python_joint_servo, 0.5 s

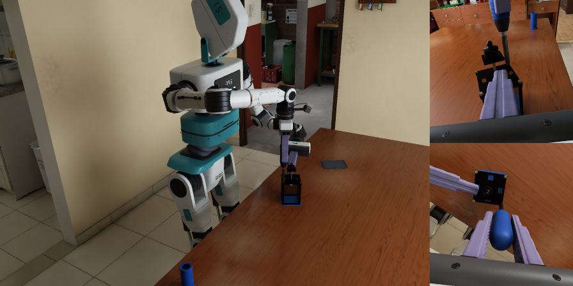R joints 104 24 -103 98 -78 82 42, 445 -75 986, 0 0 -100, 49 -87 0, 31. L joints 7 26 -24 102 91 -52 112, 437 2 886, 26 -93 -28, -96 -27 0, 0. Torso joints 394. Base. Camera 1050 -1384 1700, -53 74 -41, 82 56 -5
right.servo_j([1.817, 0.422, -1.793, 1.712, -1.368, 1.427, 0.740])
right.gripper.move(0.031)
left.servo_j([0.114, 0.457, -0.424, 1.785, 1.581, -0.905, 1.958])
left.gripper.move(0.000)
torso.move(0.394)
base.move(0.000, 0.000, 0.000)

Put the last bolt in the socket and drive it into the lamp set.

right.servo_j([1.806, 0.425, -1.800, 1.715, -1.379, 1.412, 0.740])
right.gripper.move(0.022)
left.servo_j([0.117, 0.458, -0.424, 1.783, 1.580, -0.906, 1.961])
